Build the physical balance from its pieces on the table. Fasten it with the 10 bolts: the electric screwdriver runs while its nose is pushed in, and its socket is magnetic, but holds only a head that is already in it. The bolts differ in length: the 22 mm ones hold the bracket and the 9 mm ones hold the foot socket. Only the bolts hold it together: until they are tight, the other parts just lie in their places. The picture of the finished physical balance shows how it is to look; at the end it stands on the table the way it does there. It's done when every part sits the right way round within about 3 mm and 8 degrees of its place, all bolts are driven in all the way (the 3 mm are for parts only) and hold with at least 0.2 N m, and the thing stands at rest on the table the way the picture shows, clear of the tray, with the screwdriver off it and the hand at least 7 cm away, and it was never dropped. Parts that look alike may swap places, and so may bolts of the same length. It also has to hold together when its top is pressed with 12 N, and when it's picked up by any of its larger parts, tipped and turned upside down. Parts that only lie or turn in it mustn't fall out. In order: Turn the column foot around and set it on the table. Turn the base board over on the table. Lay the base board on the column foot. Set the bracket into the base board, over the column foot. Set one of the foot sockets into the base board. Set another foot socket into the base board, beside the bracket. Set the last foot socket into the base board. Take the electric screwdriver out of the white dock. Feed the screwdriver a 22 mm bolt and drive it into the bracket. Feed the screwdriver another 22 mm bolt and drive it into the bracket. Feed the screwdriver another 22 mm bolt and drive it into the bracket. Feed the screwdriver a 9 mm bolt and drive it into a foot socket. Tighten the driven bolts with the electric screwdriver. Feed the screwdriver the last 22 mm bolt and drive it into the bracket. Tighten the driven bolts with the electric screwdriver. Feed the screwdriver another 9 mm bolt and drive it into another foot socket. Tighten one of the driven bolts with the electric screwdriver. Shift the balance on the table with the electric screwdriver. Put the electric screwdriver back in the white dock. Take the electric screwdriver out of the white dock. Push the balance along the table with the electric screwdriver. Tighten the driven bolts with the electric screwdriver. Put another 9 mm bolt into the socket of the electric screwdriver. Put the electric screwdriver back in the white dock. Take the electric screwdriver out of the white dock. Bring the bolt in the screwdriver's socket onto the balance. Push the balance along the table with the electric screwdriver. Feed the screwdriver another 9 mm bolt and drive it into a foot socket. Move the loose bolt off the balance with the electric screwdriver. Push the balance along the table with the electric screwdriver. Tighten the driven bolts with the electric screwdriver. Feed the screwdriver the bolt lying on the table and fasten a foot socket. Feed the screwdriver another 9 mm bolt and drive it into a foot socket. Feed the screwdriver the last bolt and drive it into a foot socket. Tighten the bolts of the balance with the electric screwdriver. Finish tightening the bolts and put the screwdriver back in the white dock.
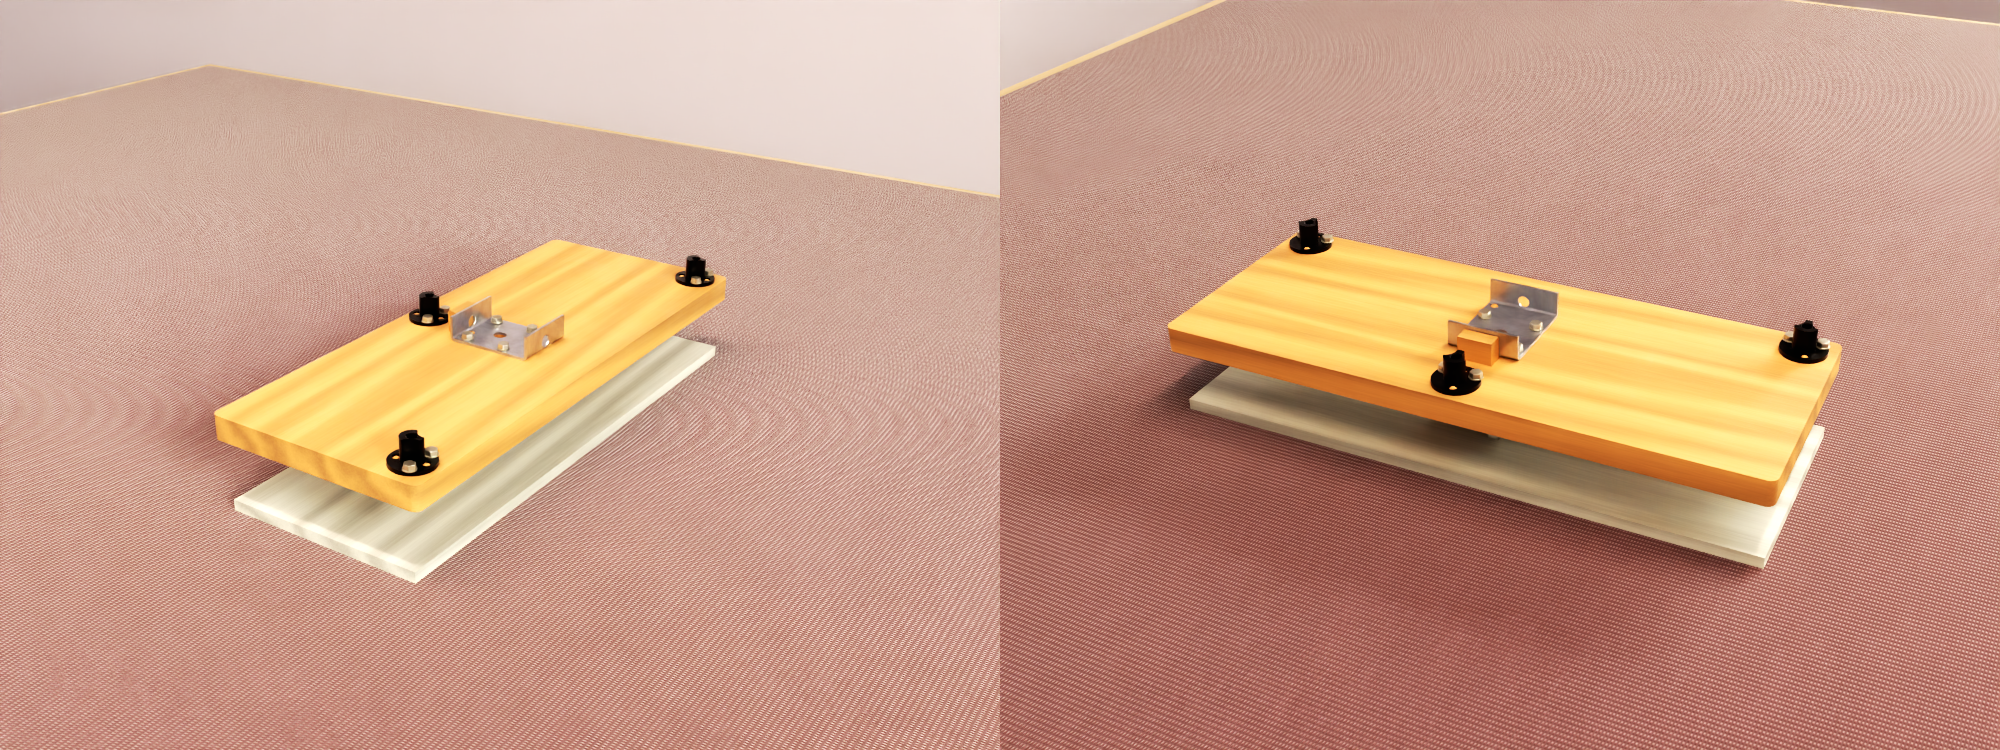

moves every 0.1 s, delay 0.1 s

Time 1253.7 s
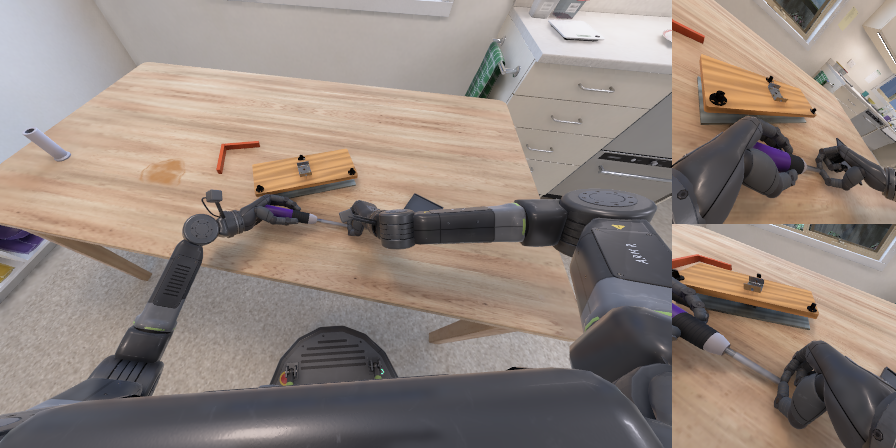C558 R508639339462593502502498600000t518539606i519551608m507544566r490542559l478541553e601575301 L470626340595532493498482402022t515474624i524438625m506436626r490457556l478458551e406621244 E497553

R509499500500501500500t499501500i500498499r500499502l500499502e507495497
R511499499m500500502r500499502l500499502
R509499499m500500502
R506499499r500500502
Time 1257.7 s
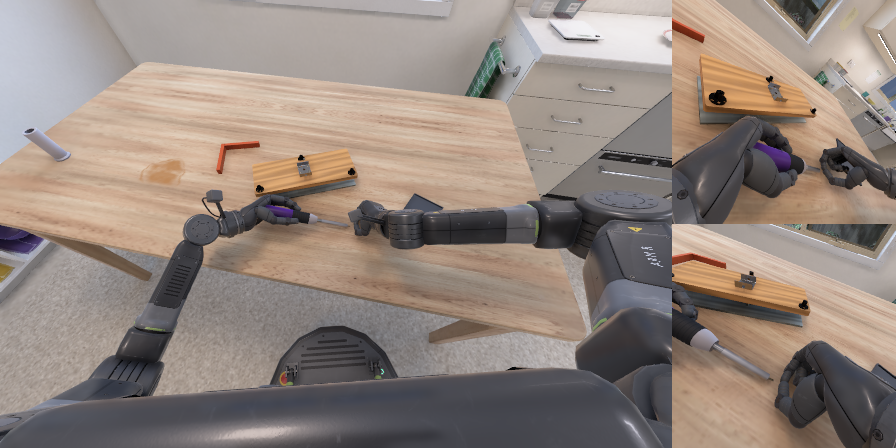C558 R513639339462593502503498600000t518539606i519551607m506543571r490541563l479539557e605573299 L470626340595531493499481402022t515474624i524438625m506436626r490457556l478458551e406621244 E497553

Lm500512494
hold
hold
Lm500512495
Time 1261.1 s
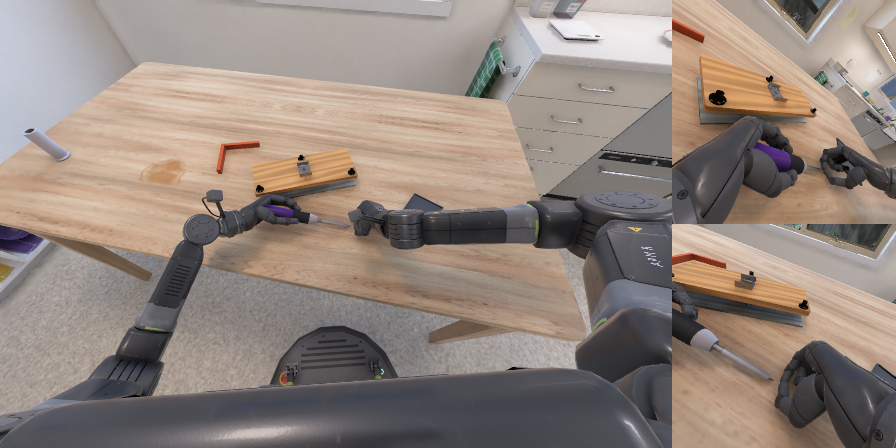C558 R513639339462593502503498600000t518539606i519551607m506543571r490541563l479539557e605573299 L470626340595532493499481402022t515474624i524438625m507436625r490457556l478458551e406621244 E497553

R502494499i500501500m500500501r500500501l500500501 L501491500500501502500
R503490499i500503500m500500502r500500502l500500502 L502485501501501503500
R507486501500498500500t500496500i499508500m500500502 L504476504502501506500
R512484503500496500500t500499500i499504500m500500502r500499502 L506470506502502508500
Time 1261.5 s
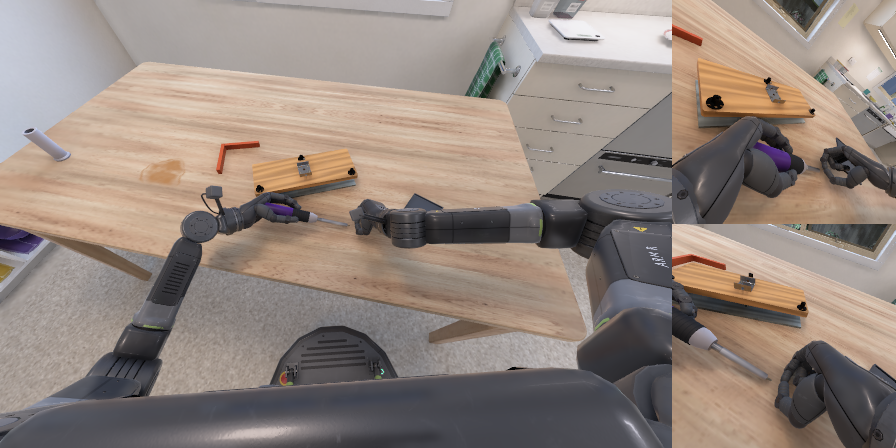C558 R514637339462593502503498600000t518539606i519552607m506543572r490541564l478539558e606572299 L471623340594534492498482402022t515474624i524438625m507436625r490457556l478458551e405620245 E497553

R520484505500493499500t500496500i499505500m500500502 L509461509502503511500
R527486506500490499500r500500501e523476484 L511457510503504514500
R536490509501486499500 L513454511504504515500
R542494511501484498500l500500501 L515456512504504516500
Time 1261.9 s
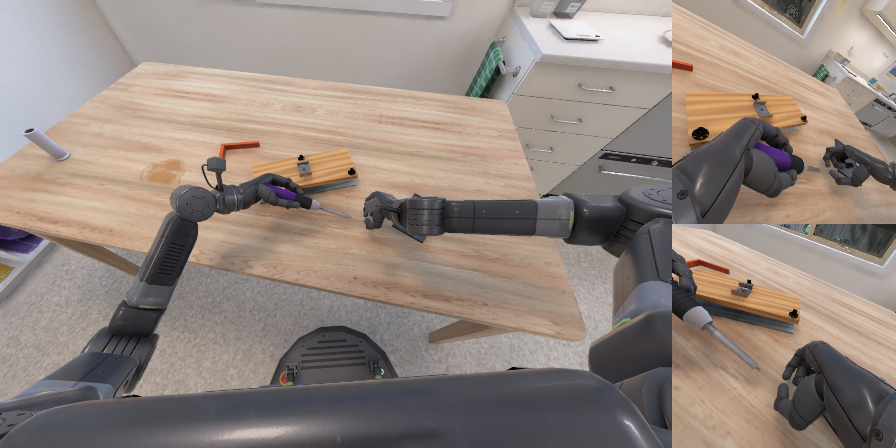C558 R521632341463593499493498600000t518536606i518558607m506543574r490540566l478539559e613565294 L474610344587548490497484401022t515474624i524438625m507436625r490457556l478458551e403615257 E497553

R546497512500482498500e520468480 L518456514504504517500
R545497512500481498500 L519459515504505518500e514470554
R539497511501484499500 L519467514503505517500
R531497508501488499500 L518475513503504515500t502476493
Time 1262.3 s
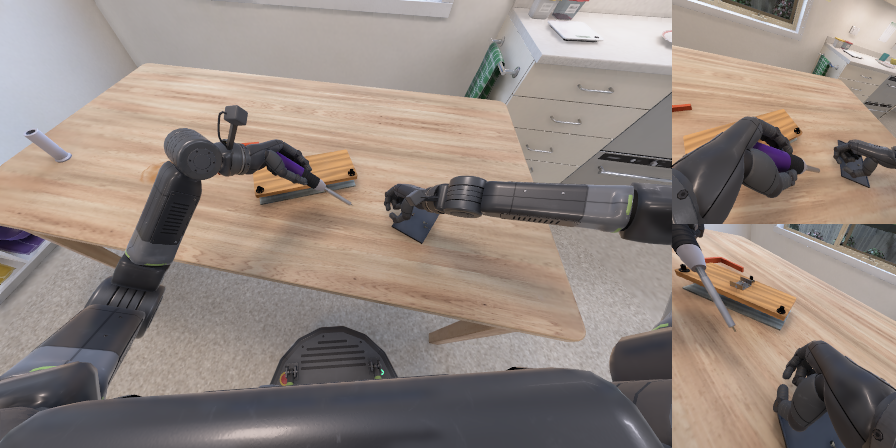C558 R538631346467594491470498595002t517535606i518559607m506543574r490540566l478539560e620553287 L480594350573568488494489401022t515474624i524438625m507436625r490457556l478458551e405605278 E497553

R525496507501490498500e501483498 L517478512503503513500
R524497507500490498500 L520478516504504515500
R525499506500490498500 L530476523505506521500
R524499505500490499500 L539476530506507526500
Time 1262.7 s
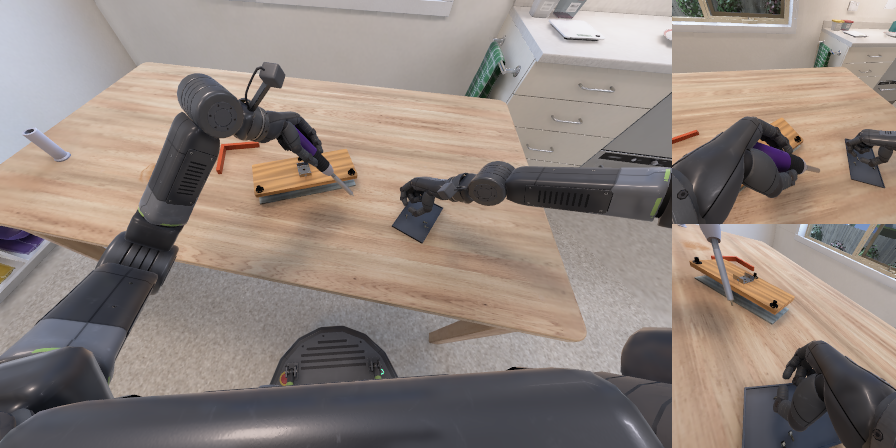C558 R550630349470595487455498590002t517535606i518559607m506543574r490540566l478539560e622545285 L487586355556582487491491401022t515474624i524438625m507436625r490457556l478458551e412593293 E497553

R519499502500492500500 L542479533507507528500t502476492
R511498501501495500500 L543484532507507528500
R503498499 L542490528507507527500
L539495523506506524500e553452512
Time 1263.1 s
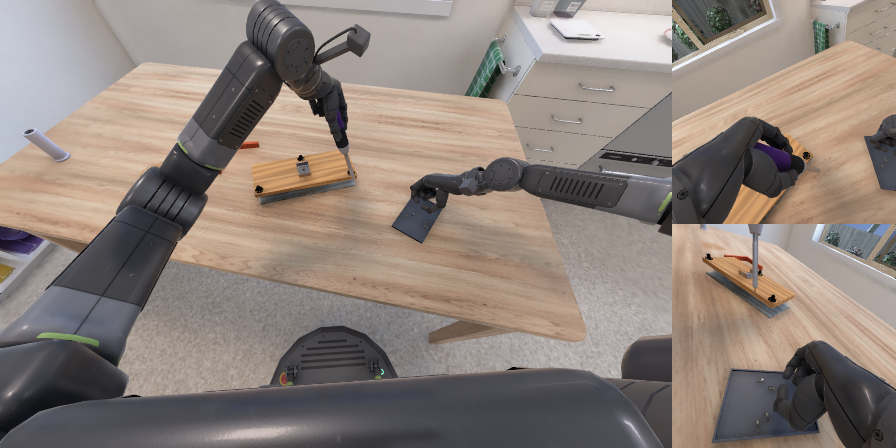C558 R558630351472595484446498584002t517535606i518559607m506543574r490540566l478539560e624550281 L503578370516598491483493402022t515474624i524438625m507436625r490457556l478458551e437566311 E497553

L532499518505505519500e543458506
L522501513504504513500e532468501
L512503507503502508500
L505502502e509490499
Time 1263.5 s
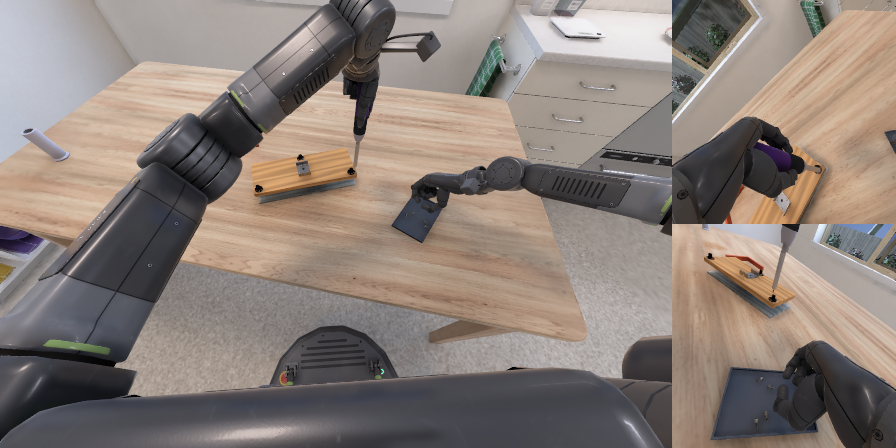C558 R563632349472595485446498584002t517535606i518559607m506543574r490540566l478539560e629552279 L519580376492600495478494403022t515474624i524438625m507436625r490457556l478458551e454556311 E497553

L501503500501500501500
Le500495501
L500499499
hold
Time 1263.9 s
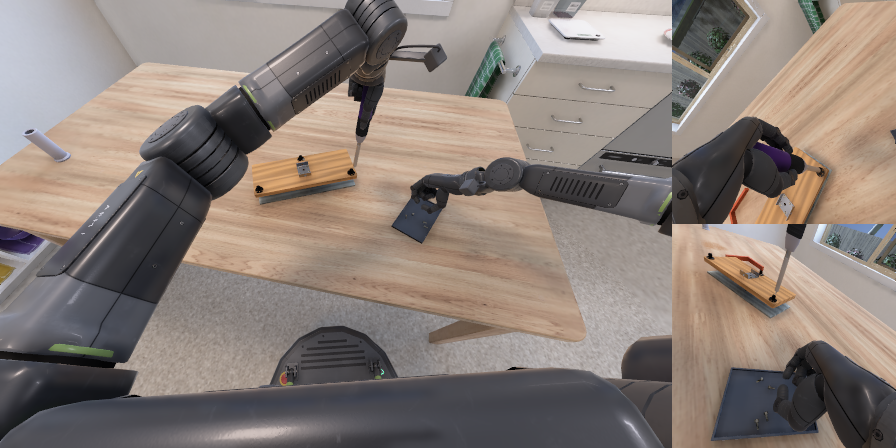C558 R558630351472595485446498584002t517535606i518559607m506543574r490540566l478539560e624550281 L515580378488599497478494403022t515474624i524438625m507436625r490457556l478458551e451551313 E497553

hold
hold
hold
hold
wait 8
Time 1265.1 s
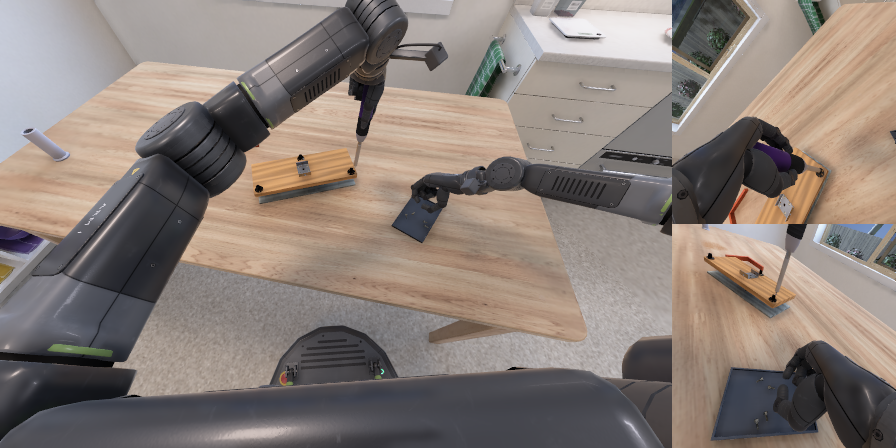C558 R560631347472595485446498584002t517535606i518559607m506543574r490540566l478539560e626551277 L518581374488599497478495403022t515474624i524438625m507436625r490457556l478458551e454552309 E497553

hold
hold
hold
hold
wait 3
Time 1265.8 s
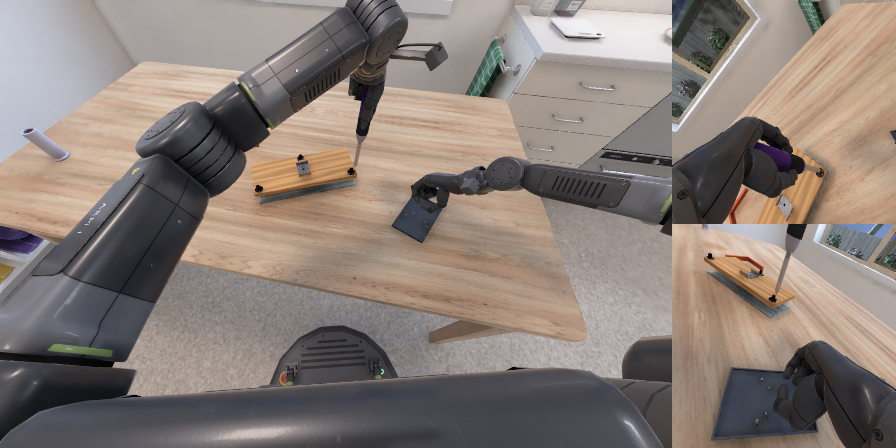C558 R560631347472595485446498584002t517535606i518559607m506543574r490540566l478539560e626551277 L518581374488599497478495403022t515474624i524438625m507436625r490457556l478458551e454552309 E497553

hold
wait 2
L500500499e501496500
L500501499
L498503499e499496500
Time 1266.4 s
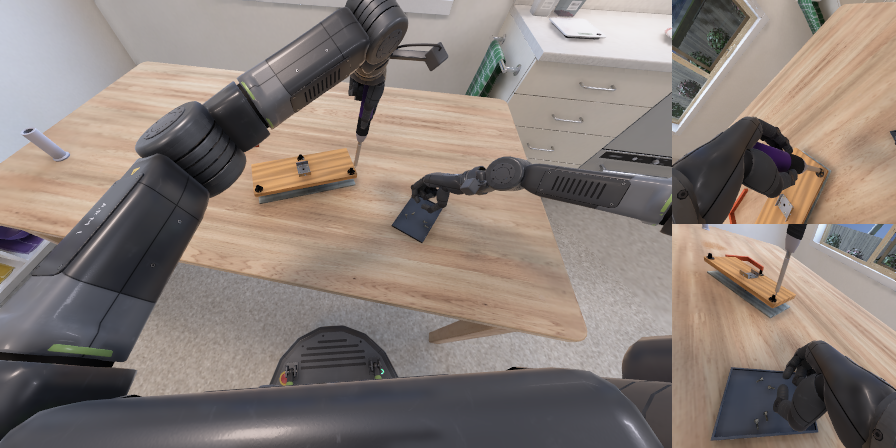C558 R560631347472595485446498584002t517535606i518559607m506543574r490540566l478539560e626551277 L518581374489599497478495403022t515474624i524438625m507436625r490457556l478458551e453552309 E497553

L498503499
L498504499e498496500
R499499499 L499505498
L498503499e498495500
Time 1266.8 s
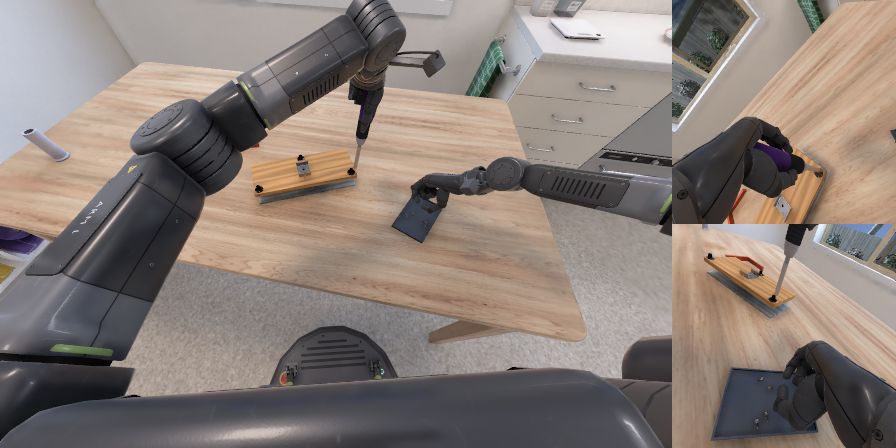C558 R558630351472595485446498584002t517535606i518559607m506543574r490540566l478539560e624550281 L515582378489599497478494403022t515474624i524438625m507436625r490457556l478458551e450550313 E497553

L499501498
hold
hold
hold
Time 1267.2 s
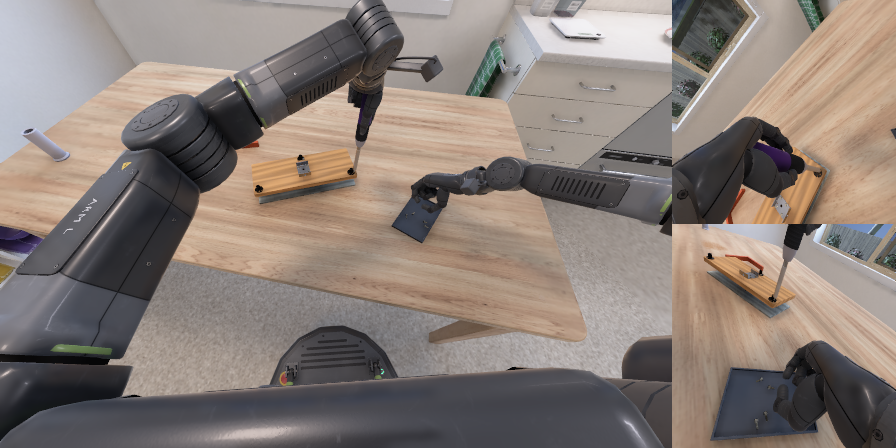C558 R558630351472595485446498584002t517535606i518559607m506543574r490540566l478539560e624550281 L515584378488599497478495403022t515474624i524438625m507436625r490457556l478458551e449548313 E497553

L499498499
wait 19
L499499498e500496500
L499500498
L499501498e500494500
L499500499
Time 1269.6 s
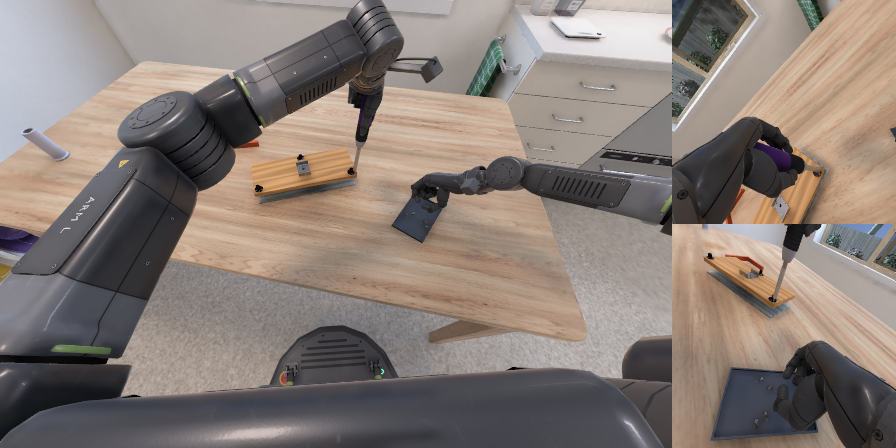C558 R560631347472595485446498584002t517535606i518559607m506543574r490540566l478539560e626551277 L517585374488599497478495403022t515474624i524438625m507436625r490457556l478458551e451549309 E497553

L499500499e500493499
hold
hold
hold
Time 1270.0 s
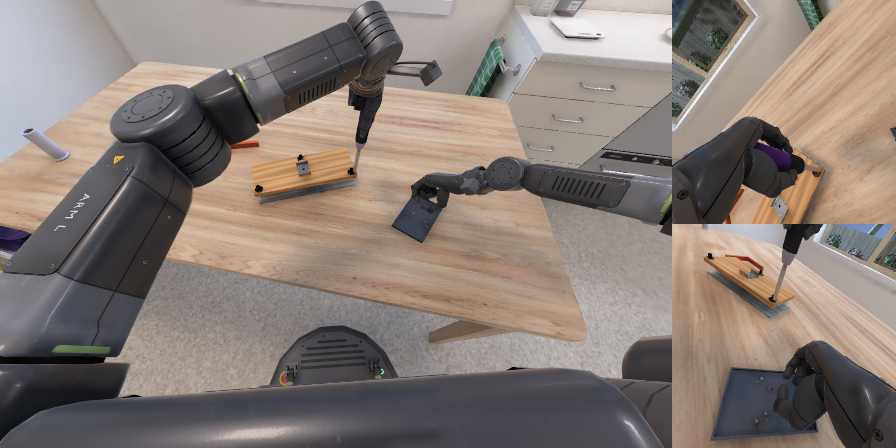C558 R558630351472595485446498584002t517535606i518559607m506543574r490540566l478539560e624550281 L515585378489599497478495403022t515474624i524438625m507436625r490457556l478458551e448546313 E497553

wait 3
L499499498
L499500498e501495499
L499501499
L498500499e500493499
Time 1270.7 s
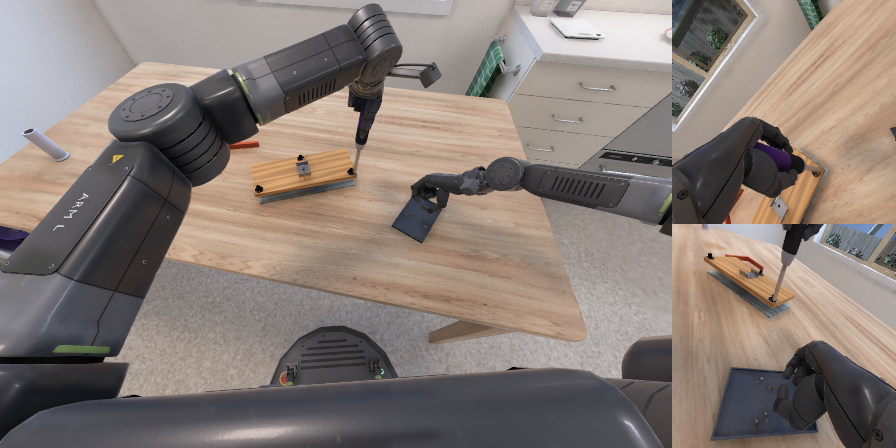C558 R558630351472595485446498584002t517535606i518559607m506543574r490540566l478539560e624550281 L515586378488599497478495403022t515474624i524438625m507436625r490457556l478458551e448545313 E497553

hold
Lm499512495
hold
hold
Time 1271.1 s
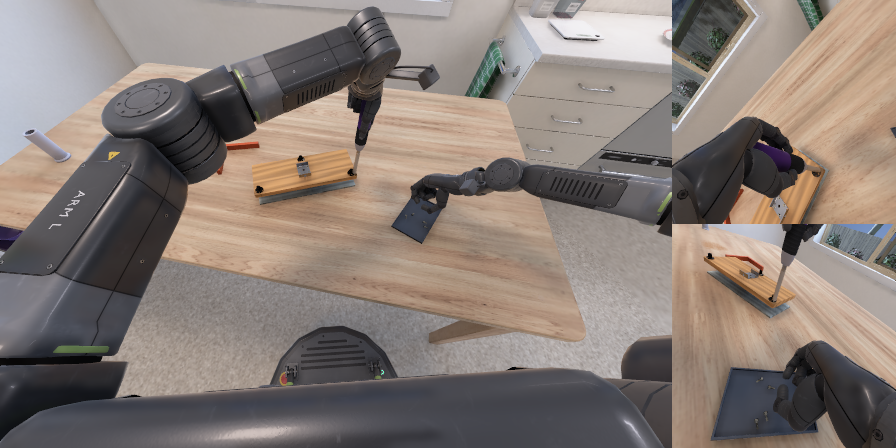C558 R559631347472595485447498585002t517535606i518559607m506543574r490540566l478539560e624551276 L516587374489599497477495403022t515474624i524438625m506436625r490457556l478458551e448545310 E497553

hold
hold
hold
hold
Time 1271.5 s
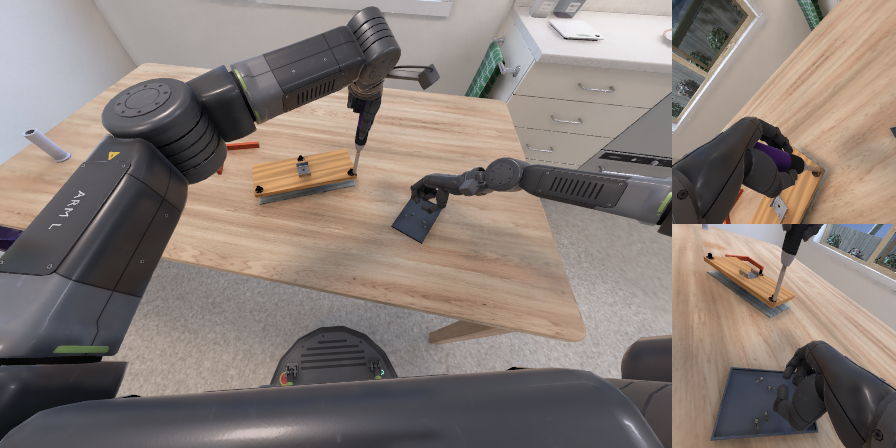C558 R559631347472595485447498585002t517535606i518559607m506543574r490540566l478539560e624551276 L516587374489599497477495403022t515474624i524438625m506436625r490457556l478458551e448545310 E497553

hold
hold
hold
hold
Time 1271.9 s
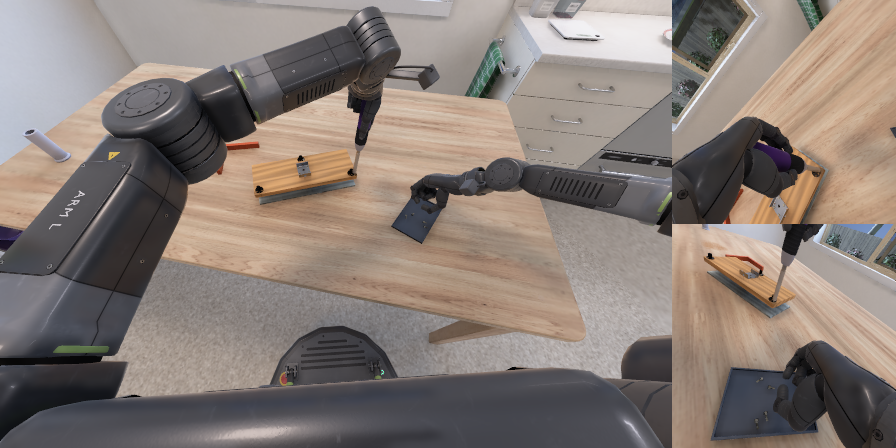C558 R559631347472595485447498584002t517535606i518559607m506543574r490540566l478539560e624551276 L516587374489599497477495403022t515474624i524438625m506436625r490457556l478458551e448545310 E497553

hold
hold
hold
hold
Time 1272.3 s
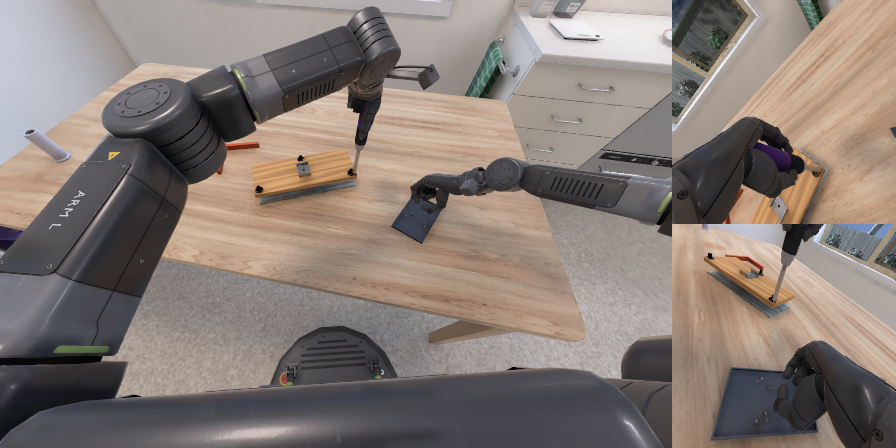C558 R559631347472595485447498584002t517535606i518559607m506543574r490540566l478539560e624551277 L516587374489599497477495403022t515474624i524438625m506436625r490457556l478458551e448545310 E497553

hold
hold
hold
hold
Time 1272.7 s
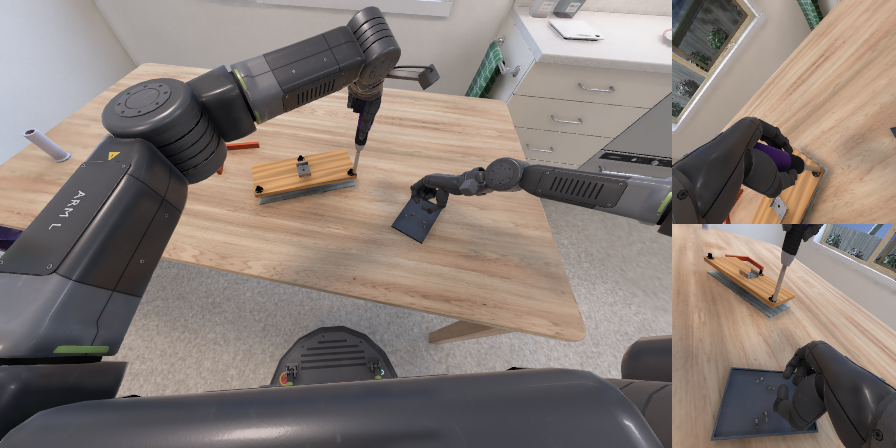C558 R559631347472595485447498584002t517535606i518559607m506543574r490540566l478539560e624551277 L516587374489599497477495403022t515474624i524438625m506436625r490457556l478458551e448545310 E497553

hold
hold
hold
hold
